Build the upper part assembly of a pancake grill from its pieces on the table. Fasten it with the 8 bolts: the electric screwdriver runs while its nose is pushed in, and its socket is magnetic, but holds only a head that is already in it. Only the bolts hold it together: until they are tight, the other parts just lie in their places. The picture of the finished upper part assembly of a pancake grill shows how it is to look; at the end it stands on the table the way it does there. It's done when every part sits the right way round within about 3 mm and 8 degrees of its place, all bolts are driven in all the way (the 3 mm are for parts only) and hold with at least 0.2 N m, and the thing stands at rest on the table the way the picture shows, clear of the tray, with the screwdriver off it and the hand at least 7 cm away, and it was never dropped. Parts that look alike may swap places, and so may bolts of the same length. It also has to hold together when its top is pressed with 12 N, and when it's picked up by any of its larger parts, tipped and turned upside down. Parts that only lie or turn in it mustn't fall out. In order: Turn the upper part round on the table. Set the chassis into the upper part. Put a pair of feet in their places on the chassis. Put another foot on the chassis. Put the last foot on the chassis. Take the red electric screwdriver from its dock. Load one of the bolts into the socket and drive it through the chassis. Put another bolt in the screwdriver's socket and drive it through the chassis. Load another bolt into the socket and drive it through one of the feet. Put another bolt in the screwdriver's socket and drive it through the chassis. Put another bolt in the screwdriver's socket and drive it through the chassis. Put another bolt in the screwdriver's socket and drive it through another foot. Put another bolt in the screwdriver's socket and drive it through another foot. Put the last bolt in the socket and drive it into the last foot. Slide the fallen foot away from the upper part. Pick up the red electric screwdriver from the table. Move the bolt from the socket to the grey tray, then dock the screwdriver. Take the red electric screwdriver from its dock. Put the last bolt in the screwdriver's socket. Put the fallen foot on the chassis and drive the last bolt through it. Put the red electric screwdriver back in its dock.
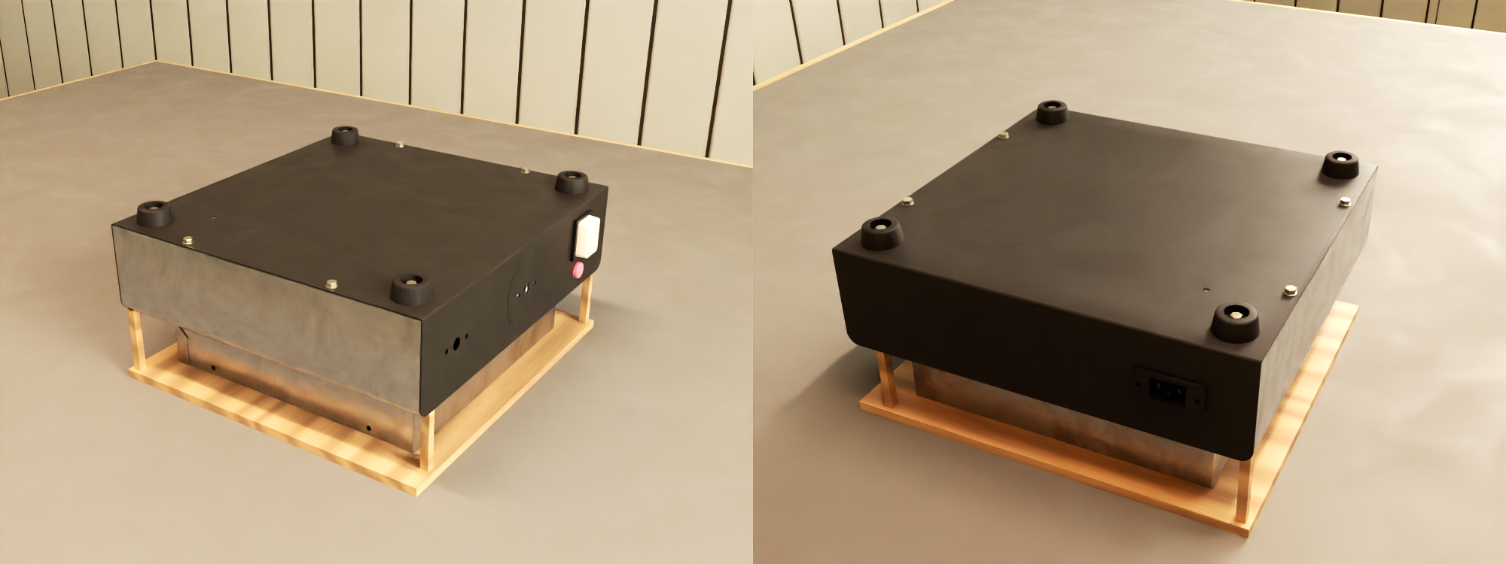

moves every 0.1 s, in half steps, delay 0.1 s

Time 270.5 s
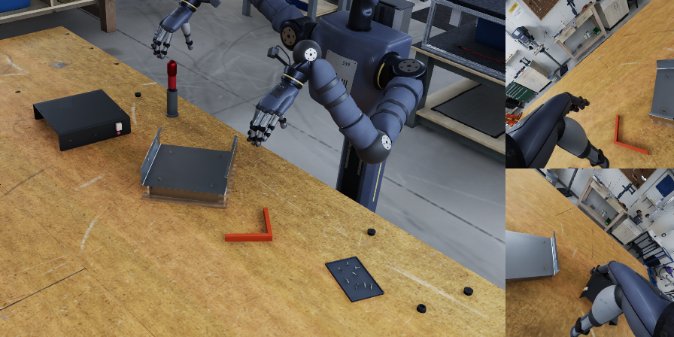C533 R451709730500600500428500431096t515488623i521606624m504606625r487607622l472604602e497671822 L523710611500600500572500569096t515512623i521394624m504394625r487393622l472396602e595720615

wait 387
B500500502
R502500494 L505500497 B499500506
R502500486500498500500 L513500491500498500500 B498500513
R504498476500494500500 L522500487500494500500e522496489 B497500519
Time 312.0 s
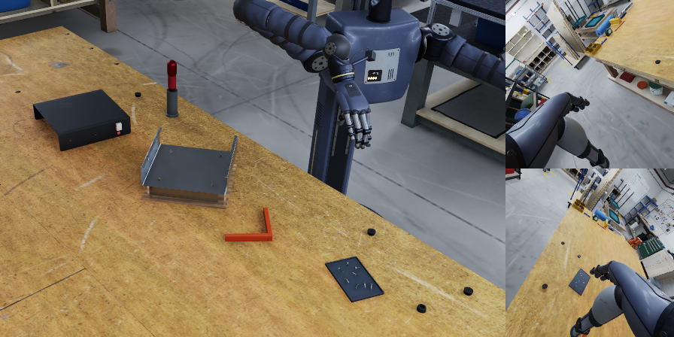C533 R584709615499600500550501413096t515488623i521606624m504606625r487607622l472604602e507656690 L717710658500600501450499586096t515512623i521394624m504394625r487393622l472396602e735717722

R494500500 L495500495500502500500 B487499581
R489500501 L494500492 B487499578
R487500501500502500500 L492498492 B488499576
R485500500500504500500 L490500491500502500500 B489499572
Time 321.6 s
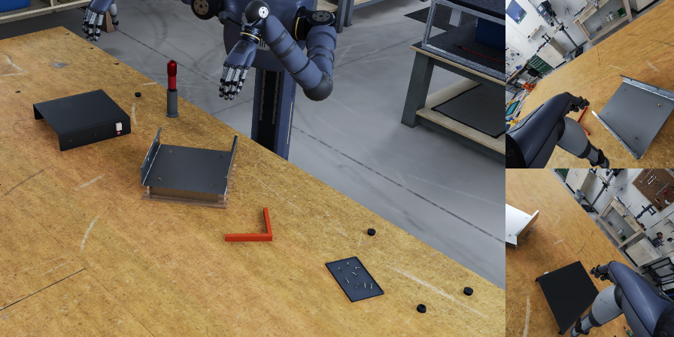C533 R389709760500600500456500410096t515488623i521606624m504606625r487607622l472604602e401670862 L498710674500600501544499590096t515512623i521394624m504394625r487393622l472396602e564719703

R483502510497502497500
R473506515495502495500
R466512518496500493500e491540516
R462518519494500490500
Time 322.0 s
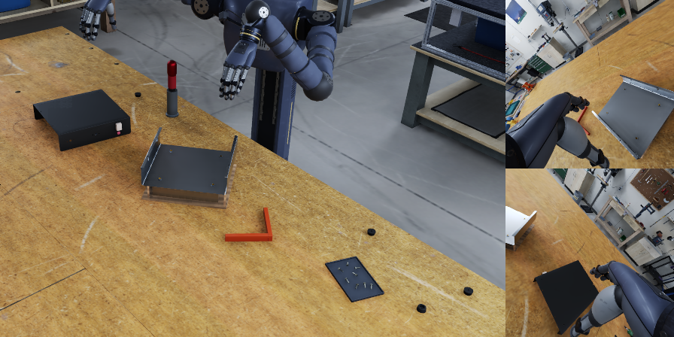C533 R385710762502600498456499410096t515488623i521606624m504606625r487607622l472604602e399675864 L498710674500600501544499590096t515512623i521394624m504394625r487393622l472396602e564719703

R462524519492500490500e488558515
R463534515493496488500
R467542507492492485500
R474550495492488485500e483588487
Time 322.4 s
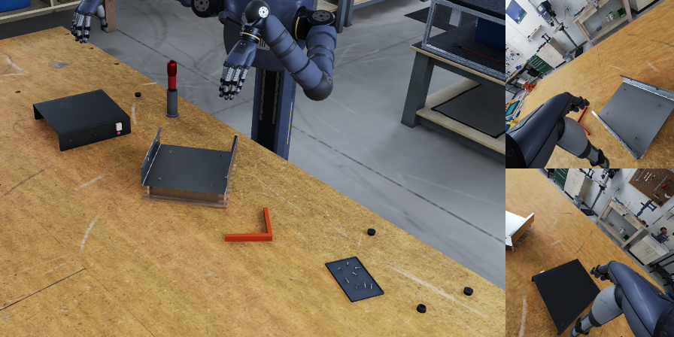C533 R378715765511599493457498410096t515488623i521606624m504606625r487607622l472604602e397687867 L498710674500600501544499590096t515512623i521394624m504394625r487393622l472396602e564719703

R485556479492484485500e481588472
R498560462494478486500e479590457
R513556444493472488500e480582438
R531550426492464492500e482574421
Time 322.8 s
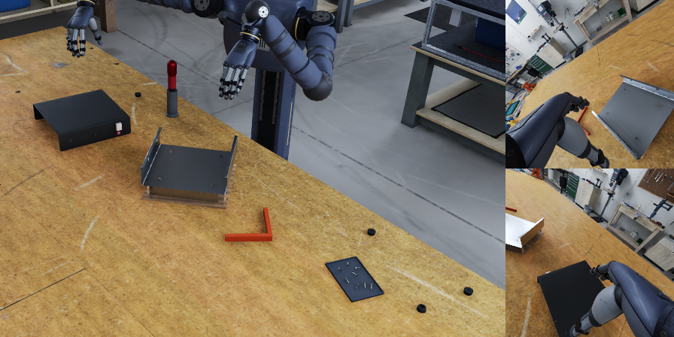C533 R375727761523597489468497405096t515488623i521606624m504606625r487607622l472604602e393706861 L498710674500600501544499590096t515512623i521394624m504394625r487393622l472396602e564719703

R547546413493460494500e486564409
R560534402492458498500e488548399
R572520397493456502500e493534390
R581506396494452507500e498516385
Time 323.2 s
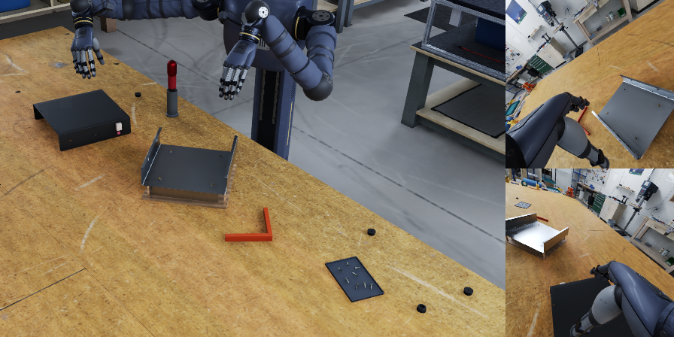C533 R384736743531595492496493400096t515488623i521606624m504606625r487607622l472604602e389720842 L498710674500600500544499590096t515512623i521394624m504394625r487393622l472396602e564720703

R586496399493452511500e505498385
R588486406494454515500e511486391
R587478416493456519500e515474398
R582476427494458521500e519468408
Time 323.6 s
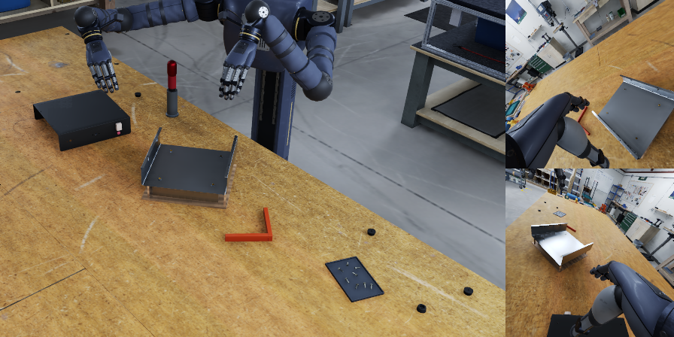C533 R402736721526597499532491406096t515488623i521606624m504606625r487607622l472604602e390721817 L498710674500600501544499590096t515512623i521394624m504394625r487393622l472396602e564719703

R575474438496464522500e521464417
R566474450497468520500e522462429
R555474459497472518500
R546478469498478516500e519466455
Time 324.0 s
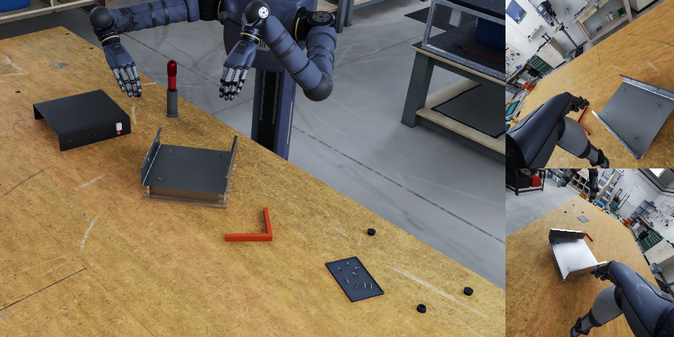C533 R418731708510599501558495419096t515488623i521606624m504606625r487607622l472604602e395713799 L498710674500600501544499590096t515512623i521394624m504394625r487393622l472396602e564720703

R535484478496484513500
R521486485497490510500
R510492492499494504500
hold
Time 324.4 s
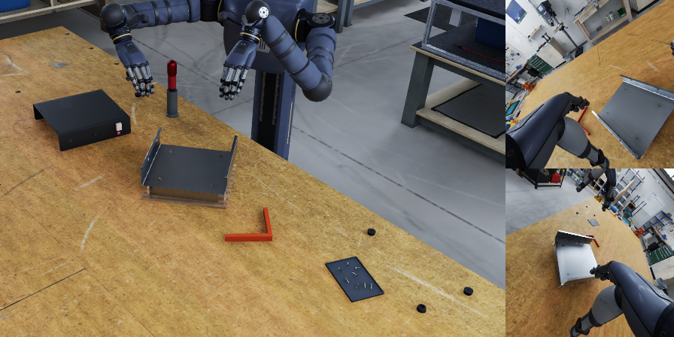C533 R425727702500600500569500427096t515488623i521606624m504606625r487607622l472604602e398707791 L498710674500600501544499590096t515512623i521394624m504394625r487393622l472396602e564720702

hold
R500500500
hold
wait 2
R502502499499498502500t500502501i500499500m500499500r500497500l500498501 L500500500500498500500t500499500i500501500m500501500r500501500l500501500
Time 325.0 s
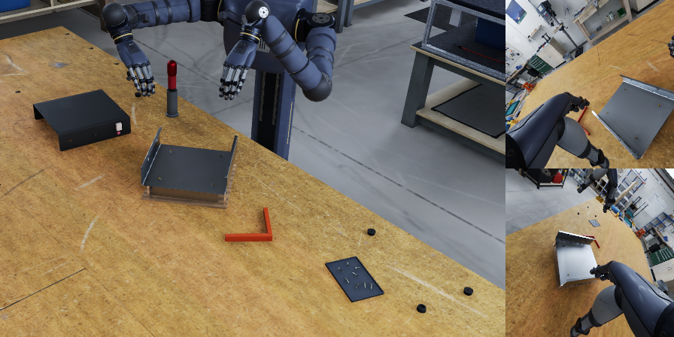C533 R426727702500600500569500428096t515488623i521606624m504606625r487607622l472604602e399707790 L498710674500600501544499590096t515512623i521394624m504394625r487393622l472396602e564720703

R505506495499494502500t500510503i500495502m500497501 L499504502500494500500e509494498
R509512488498488501500t500520504i500490503m500494501r500494500l500496502 L501510502500488500500t500497501i500501501r500504500l500502501
R514522479497482503500t501535503i499481504m500488500r500493500l500495503 L503514503499480502500i500502501m500503500r500503500e516490496
R520530472495474505500m500490500 L501518502499474502500t500494501i500506501m500505500r500505500l500502502e522482496
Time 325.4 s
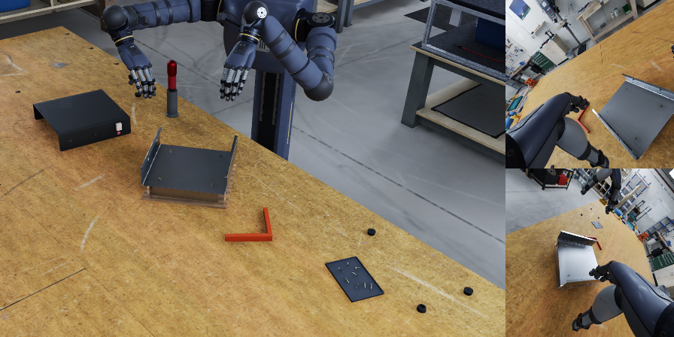C533 R427729700499600499574500433083t515502626i521598626m504602626r488602622l472601604e400708788 L498712674500600501538499593096t515510624i521395624m504395625r488396622l472397603e565719702

R524534467494468507500t501527498i499485501m500490500r500496500l500497502 L503522503498468499500i500505501m500505500r500504500e524472496
R527536464494466507500t501512497i500490499m500490500r500495500l500496502 L503524505498464499500t500495500i500505500m500505500r500505500l500506503e522466496
R527542462494466507500t499485498i501498497m500490500r500486500l500490503 L503524505499464502500t500496500i500504500m500505500r500505500l500504502e520464495
R527542462492464506500t499481499i501502497m500492499r500486500l501488503 L503524503499464502500t500495500m500505500r500505500l500505502e516462496
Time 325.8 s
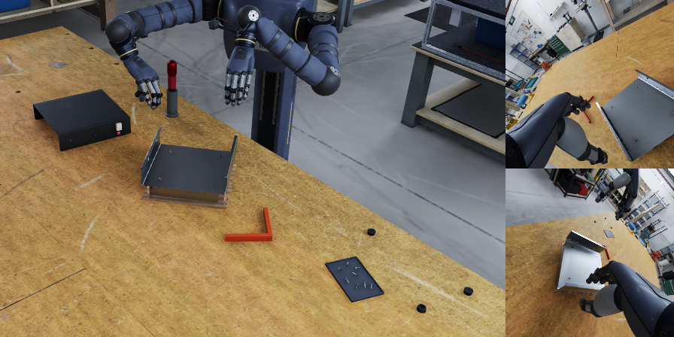C533 R432737693495600495588502452037t516531625i520579628m504588626r488594622l472595607e406710780 L499717675500600499514501599087t515504624i521403626m504401625r488402622l472403606e569714701

R527538462492464506500 L501526502499464502500t500495500i500504500m500505500r500505500l500503501e509458498
R527538464494466507500r500497500 L501526504499464502500t500495500i500504500m500505500r500505500l500505502e504456499
R524536467494468507500l500499500e550502456 L503526505499464502500t500495500m500505500r500505500e502454501
R520534472494472507500 L505528504500462500500t500495500i500509500m500505500r500505500l500504500e498456501
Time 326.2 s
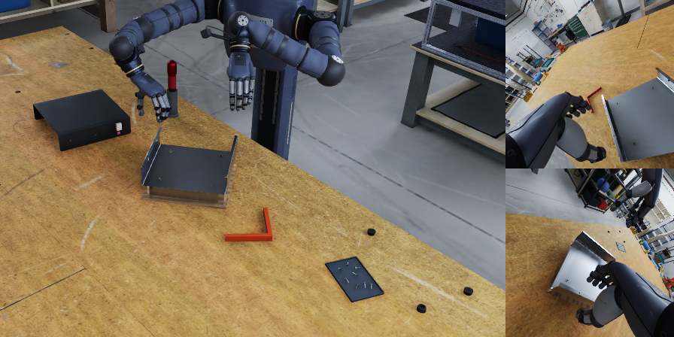C533 R438745685493599488597504476054t515513625i521582625m504582625r488582622l473585609e415710770 L499722676499600498487502599075t515498624i521408626m504407625r488408622l473411609e572705701

R513522477495480505500 L506524502500462500500t500495500i500504500m500505500r500505500l500503500e491458504
R509510484497486503500 L503520505499464502500t500496500i500503500m500505500r500505500l500504500e489458503
R505508495 L502524507498464501500t500496500i500504500m500505500r500505500e484462504
L503524505498464501500t500496500i500503500m500505500r500504500e480464505
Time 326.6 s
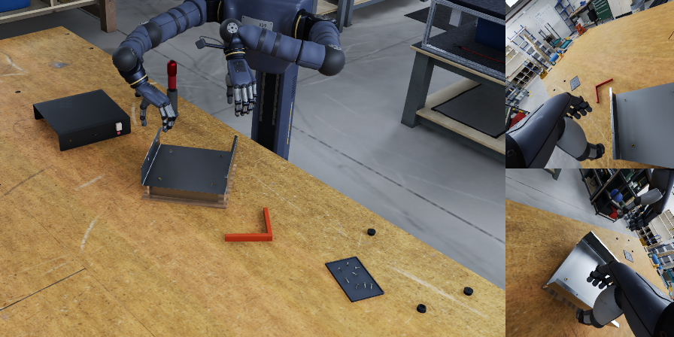C533 R440749680492599485599506490055t515512625i521582625m504582625r488582622l473584609e424711764 L500728676499600497460502592064t515492624i521413626m504414625r488414622l473415609e571697701

R500504500 L503528505500464500500i500503500m500504500e479472507
L501526504500464500500t500497500i500500499m500501500e476474506
L503524503500464500500t500489499i500505499m500503499e476478506
L505522505498464501500t501481498i500509499m500505499e476480506
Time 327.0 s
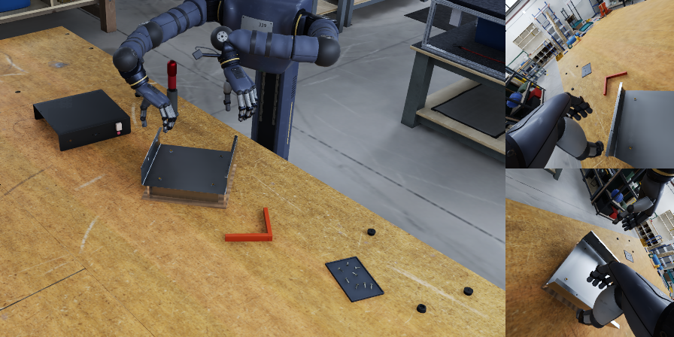C533 R440750680492598485599506490055t515512625i521582625m504582625r488582622l473584609e425711763 L501733677499600496437503578056t515488624i521417625m504418625r488417622l473415609e566690703

L505524505498462501500t500502500i500501500m500501500e476484506
L503524505499462502500m500498501e473488507
L501526504500464500500e474492505
L501526504500464500500e474496505
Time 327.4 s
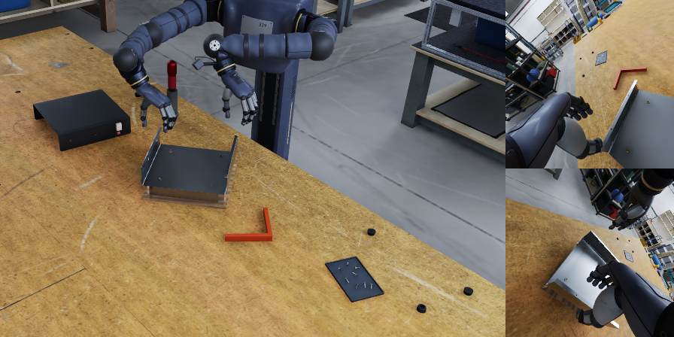C533 R441750680492598485599507490055t515512625i521582625m504582625r488582622l473584609e424711763 L502739678499600494418503557052t515486624i521419625m504419625r488417622l473415609e561686704

L503526503499464502500e476498504
L505528504499464502500e478504504
L503526503500464500500
L501524502500466500500e479506502
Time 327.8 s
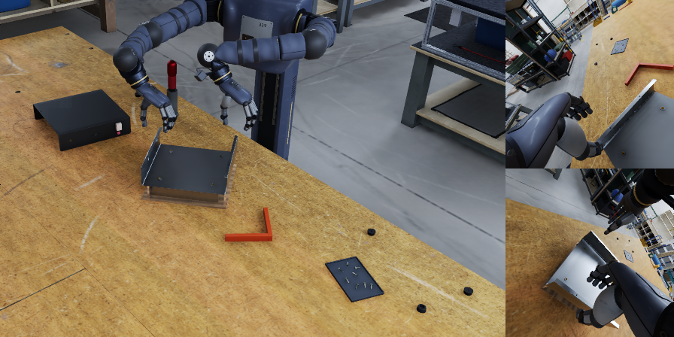C533 R441750680492598485599507490055t515512625i521582625m504582625r488582622l473584609e424711763 L502745679500600494406502533055t515488624i521419625m504418625r488417622l473415609e556686705

L501520504499470502500e482494505
L503514505498476501500e486488506
L503510503500484500500
L500506500500490500500e491494502
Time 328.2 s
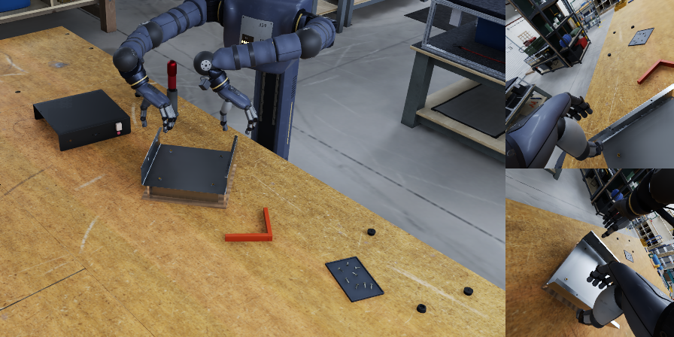C533 R440750680492598485599507490055t515512625i521582625m504582625r488582622l473584609e424711763 L503749680501600493401502513055t515488624i521419625m504418625r488417622l473415609e552686706

hold
hold
hold
hold
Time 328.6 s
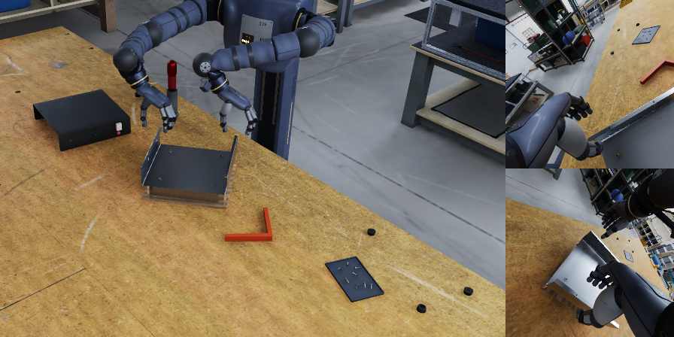C533 R441750680492598485599507490055t515512625i521582625m504582625r488582622l473584609e424710763 L503749679501600493400502510055t515488624i521419625m504418625r488417622l473415609e551685706

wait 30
R500504500 L499504502
R500512500 L499512502e495496503
R499522502 L500522500e492494506
R499532502 L500530500
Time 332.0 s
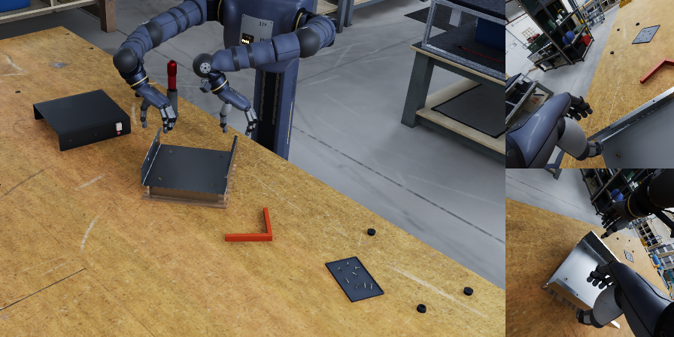C533 R441751680492598485599507490055t515512625i521582625m504582625r488582622l473584609e425711763 L503750680501600493400502510055t515488624i521419625m504418625r488417622l473415609e550685706

R498538501 L500538500
R498538499 L500544500
R500536500 L500538500e492514498
R502528501498498499500 L499528502
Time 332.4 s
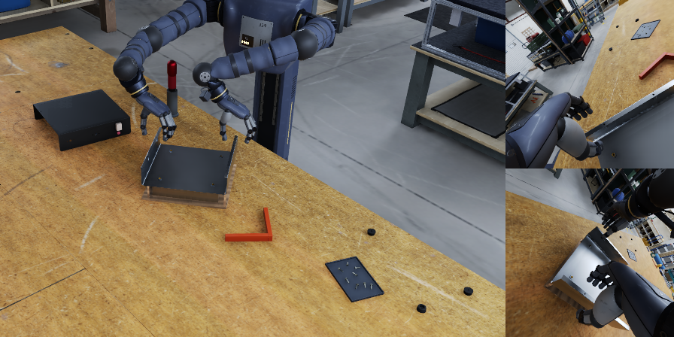C533 R440759680492599485599507490055t515512625i521582625m504582625r488582622l473584609e424716764 L503758680502600493400502510055t515488624i521419625m504418625r488417622l473415609e549688706

R500520500 L499518502
R500510500 L502512501
R500504500
hold
